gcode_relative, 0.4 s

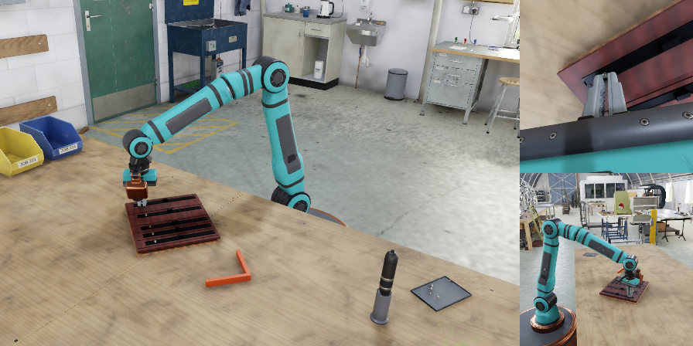R 656 -297 38, 0 1 -100, -62 78 1, 6. Base. Camera 1671 808 858, -77 -47 -43, -54 84 5

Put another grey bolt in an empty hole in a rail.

G91 G1 X-1.7 Y2.2 Z-1.9 A-0.1 B0.5 C19.5 S6.3
